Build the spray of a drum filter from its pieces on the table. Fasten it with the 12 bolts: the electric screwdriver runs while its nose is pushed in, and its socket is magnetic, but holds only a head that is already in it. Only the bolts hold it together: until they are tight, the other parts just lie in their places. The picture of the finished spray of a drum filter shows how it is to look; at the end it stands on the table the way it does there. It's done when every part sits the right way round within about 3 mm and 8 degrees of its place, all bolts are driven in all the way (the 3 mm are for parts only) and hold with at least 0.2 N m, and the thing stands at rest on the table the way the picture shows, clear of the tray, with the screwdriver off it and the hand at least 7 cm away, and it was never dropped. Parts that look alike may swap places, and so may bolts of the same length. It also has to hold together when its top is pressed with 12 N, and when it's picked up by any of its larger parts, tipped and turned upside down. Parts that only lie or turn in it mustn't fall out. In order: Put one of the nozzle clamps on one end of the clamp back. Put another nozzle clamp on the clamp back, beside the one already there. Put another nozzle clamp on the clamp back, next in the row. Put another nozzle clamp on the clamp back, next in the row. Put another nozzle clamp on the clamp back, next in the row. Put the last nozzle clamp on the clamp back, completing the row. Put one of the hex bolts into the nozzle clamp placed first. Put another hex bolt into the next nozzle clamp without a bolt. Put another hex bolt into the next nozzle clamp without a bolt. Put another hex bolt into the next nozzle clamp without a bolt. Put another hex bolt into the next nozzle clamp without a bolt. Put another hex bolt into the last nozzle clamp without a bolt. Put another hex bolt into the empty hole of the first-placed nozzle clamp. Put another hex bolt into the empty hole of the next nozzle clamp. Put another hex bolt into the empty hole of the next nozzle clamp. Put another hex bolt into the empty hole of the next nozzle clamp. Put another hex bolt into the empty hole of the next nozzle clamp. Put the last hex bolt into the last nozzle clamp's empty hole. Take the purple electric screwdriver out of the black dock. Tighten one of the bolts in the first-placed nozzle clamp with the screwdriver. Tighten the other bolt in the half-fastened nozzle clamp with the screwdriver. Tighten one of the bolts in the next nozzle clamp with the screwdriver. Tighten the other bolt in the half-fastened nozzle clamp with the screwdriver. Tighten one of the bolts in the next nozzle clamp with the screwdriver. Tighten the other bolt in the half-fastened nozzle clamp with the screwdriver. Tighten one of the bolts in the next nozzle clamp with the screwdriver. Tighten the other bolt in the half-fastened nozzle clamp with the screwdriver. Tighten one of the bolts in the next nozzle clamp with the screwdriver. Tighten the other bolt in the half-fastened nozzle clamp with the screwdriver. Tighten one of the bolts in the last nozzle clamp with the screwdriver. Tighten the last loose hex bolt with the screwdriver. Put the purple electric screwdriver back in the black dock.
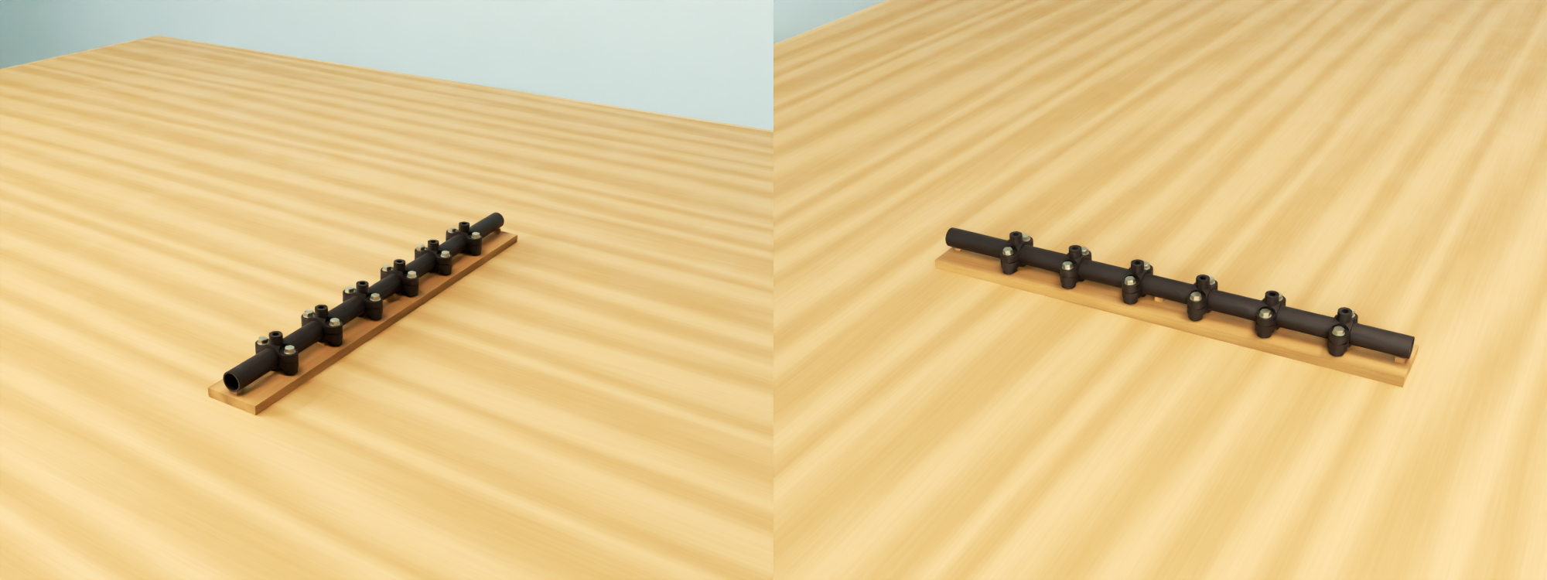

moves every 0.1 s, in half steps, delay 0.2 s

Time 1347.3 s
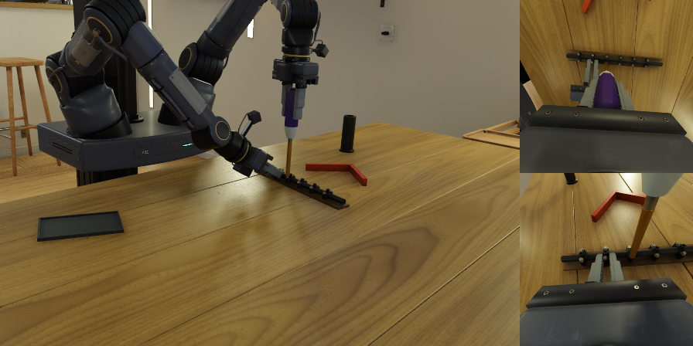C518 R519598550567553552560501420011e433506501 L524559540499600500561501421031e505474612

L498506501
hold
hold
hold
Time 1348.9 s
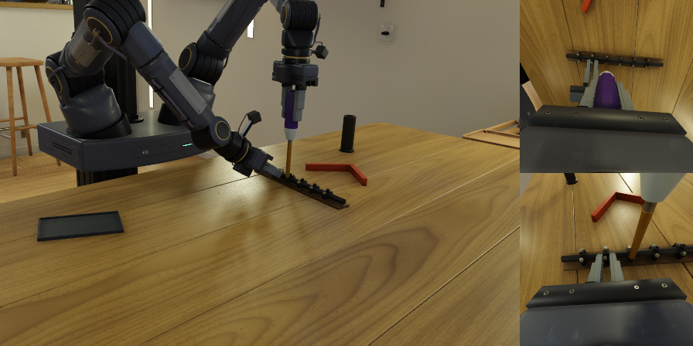C518 R519598550567553552560501420011e433506501 L524560540499600500561501421031e505475612

hold
hold
hold
L497506502
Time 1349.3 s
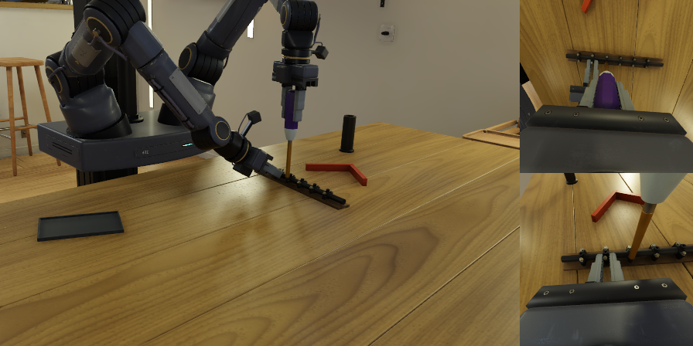C518 R519598550567553552560501420011e433506501 L524560540499600500561501421031e505475611

hold
hold
hold
L500506503
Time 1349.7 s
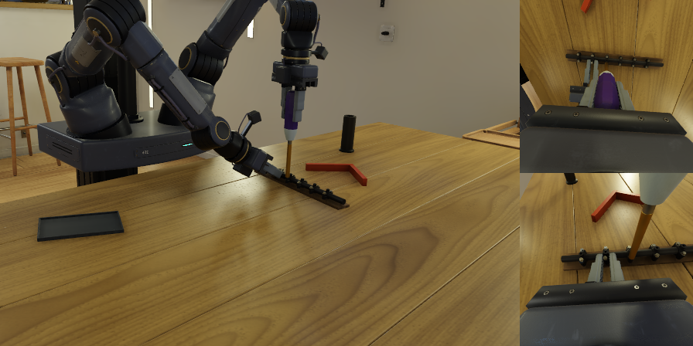C518 R519598550567553552560501420011e433506501 L523560540499600500561500421031e505474612

hold
hold
hold
hold
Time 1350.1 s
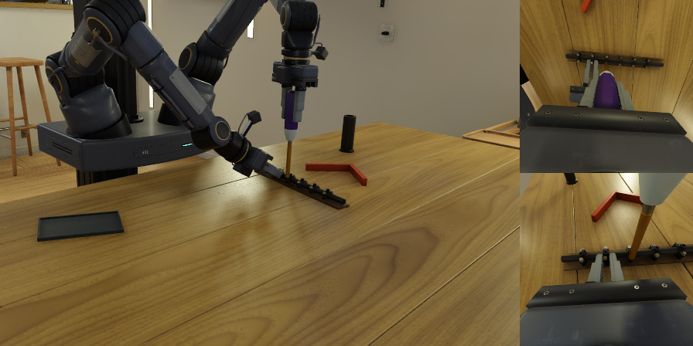C518 R519598550567553552560501420011e433506501 L524561541499600500561500421031e505475612

L498506501
hold
hold
L498506501
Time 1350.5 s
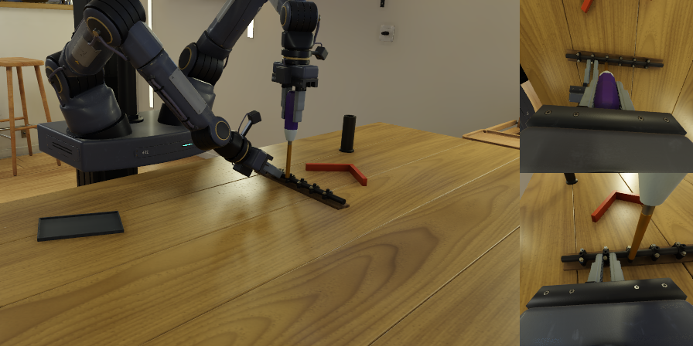C518 R519598550567553552560501420011e433506501 L524561541499600500562501421031e505475612

hold
hold
hold
hold
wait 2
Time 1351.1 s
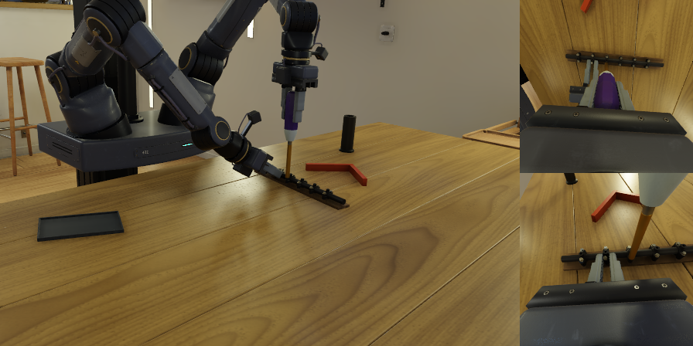C518 R519598550567553552560501420011e433506501 L524561540499600500561501421031e505475611

hold
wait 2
L498508501
L498506501
hold
